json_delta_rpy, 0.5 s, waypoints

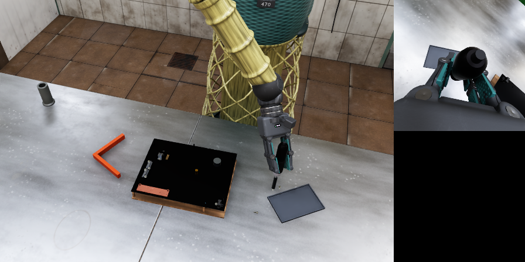R 705 71 900, 59 26 -76, 38 -93 -2, 29. Base. Camera 1410 -82 1762, -68 -9 -73, -13 99 0

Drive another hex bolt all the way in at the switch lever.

{"arm": {"position": {"x": 0.3, "y": -0.5, "z": 7.2}, "rotation": {"roll": -0.1, "pitch": 0.0, "yaw": 0.0}, "grip": 0.00}}
